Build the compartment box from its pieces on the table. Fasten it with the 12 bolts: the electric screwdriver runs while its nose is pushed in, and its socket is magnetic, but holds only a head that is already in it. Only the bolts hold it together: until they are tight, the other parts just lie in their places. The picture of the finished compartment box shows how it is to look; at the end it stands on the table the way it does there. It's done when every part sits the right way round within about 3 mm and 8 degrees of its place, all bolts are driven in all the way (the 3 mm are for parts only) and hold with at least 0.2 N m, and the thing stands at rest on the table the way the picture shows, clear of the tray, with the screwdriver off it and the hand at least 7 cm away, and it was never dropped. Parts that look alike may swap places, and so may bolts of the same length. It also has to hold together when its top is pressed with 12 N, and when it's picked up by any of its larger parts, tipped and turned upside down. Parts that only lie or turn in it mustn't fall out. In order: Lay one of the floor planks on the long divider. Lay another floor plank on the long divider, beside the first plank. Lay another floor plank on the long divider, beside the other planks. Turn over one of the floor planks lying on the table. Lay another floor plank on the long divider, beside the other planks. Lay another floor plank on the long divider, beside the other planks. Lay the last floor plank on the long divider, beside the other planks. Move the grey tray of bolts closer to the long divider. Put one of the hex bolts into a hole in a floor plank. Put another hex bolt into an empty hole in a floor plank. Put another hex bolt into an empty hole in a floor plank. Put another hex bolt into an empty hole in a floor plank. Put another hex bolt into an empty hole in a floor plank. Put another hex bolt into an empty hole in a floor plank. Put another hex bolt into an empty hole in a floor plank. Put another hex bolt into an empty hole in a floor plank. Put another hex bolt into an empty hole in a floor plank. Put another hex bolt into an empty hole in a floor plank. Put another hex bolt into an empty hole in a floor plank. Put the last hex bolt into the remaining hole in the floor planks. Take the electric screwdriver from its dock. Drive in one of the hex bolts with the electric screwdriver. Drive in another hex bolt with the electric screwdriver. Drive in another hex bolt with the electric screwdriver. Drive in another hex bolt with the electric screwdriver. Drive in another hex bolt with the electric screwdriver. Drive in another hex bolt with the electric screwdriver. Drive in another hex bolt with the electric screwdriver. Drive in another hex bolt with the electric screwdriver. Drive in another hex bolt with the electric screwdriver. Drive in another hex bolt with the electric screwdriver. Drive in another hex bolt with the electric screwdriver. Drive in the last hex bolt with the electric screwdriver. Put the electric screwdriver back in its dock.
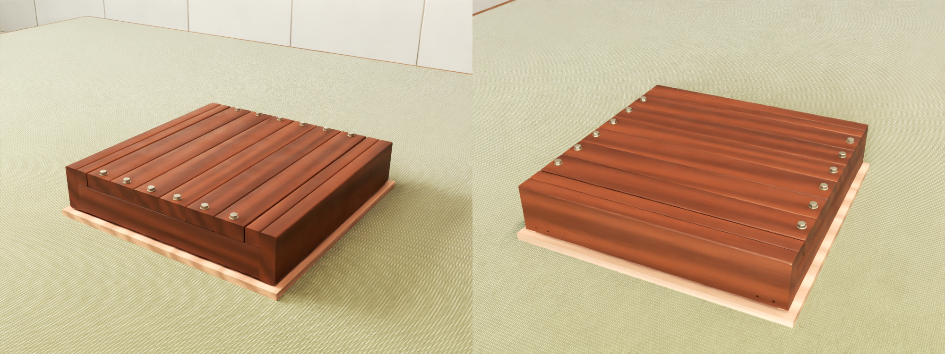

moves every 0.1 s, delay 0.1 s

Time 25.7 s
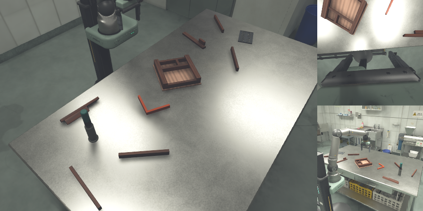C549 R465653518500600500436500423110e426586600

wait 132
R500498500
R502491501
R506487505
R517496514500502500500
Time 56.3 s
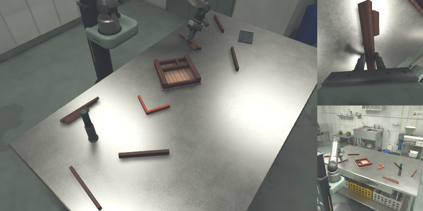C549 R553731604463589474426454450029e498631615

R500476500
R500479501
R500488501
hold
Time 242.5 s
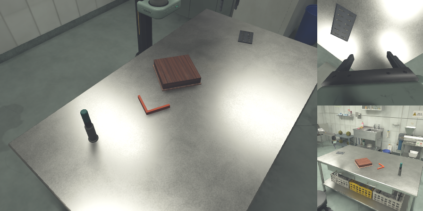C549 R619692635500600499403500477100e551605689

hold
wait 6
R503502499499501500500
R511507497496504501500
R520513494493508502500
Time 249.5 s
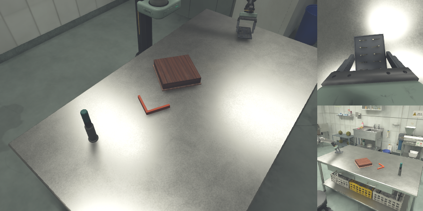C549 R653726623492586450401500516096e586643698

R480497536500477501500
R478496540500474501500
R476496542501473500500
R476496544501472500500
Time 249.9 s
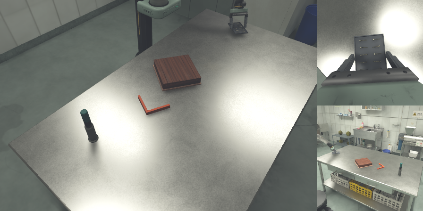C549 R644726641513586451403500474096e574618711

R476498544500472501500
R476498544500472501500
R476499544500472500500
R476499541500474500500
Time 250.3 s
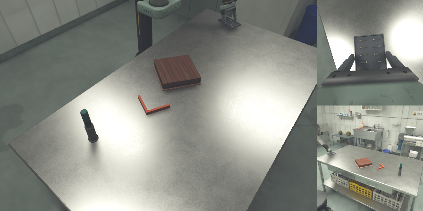C549 R635725658531586460420500439096e565608714

R477499539500476501500
R480498534500478500500
R483498530500481500500
R487498524500485500500
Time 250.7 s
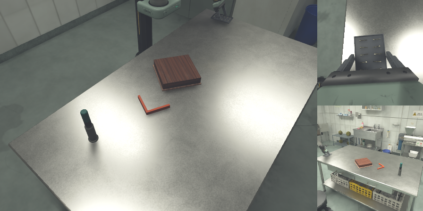C549 R625726675544586475449501414096e555600716

R490498519500488500500
R492498513500491500500
R494498508500495500500
R497498505500498500500
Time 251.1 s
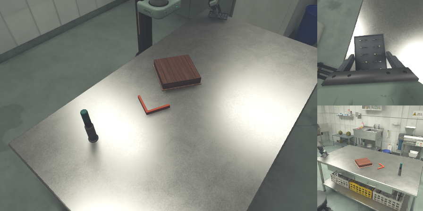C549 R620726685548587484468501405096e551597716

hold
hold
hold
hold
B500498500
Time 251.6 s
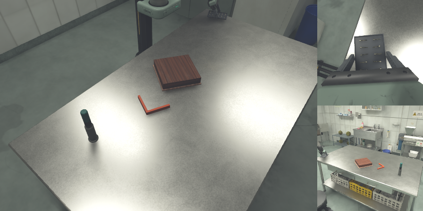C549 R619726686548587485469501405096e550597716

B500491500
B500481500
B500471500
B500461500
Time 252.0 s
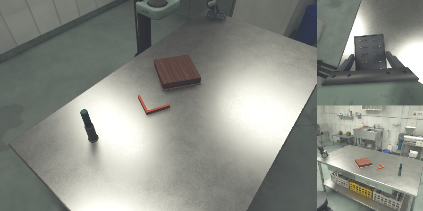C549 R614726680548587485469501405096e545597710

B500453500
B501446501
B501441501
B500437500
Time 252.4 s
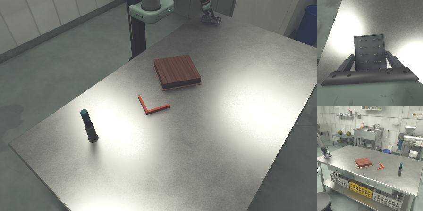C549 R600726662548587485469501405096e531597692

B501434500
B501434500
B500435500
R499497501 B500438501
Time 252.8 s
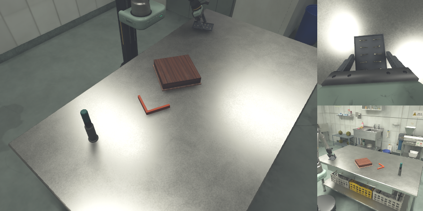C549 R581726640548587485469501405096e512597670

B501442501
B501448500
B500456500
B500465500
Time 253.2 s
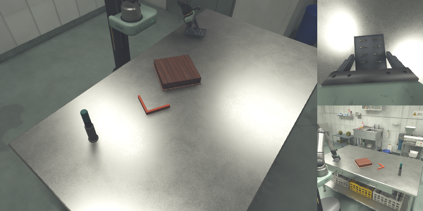C549 R567726623548587486470501405096e500597655

B500474500
B500483500
hold
hold
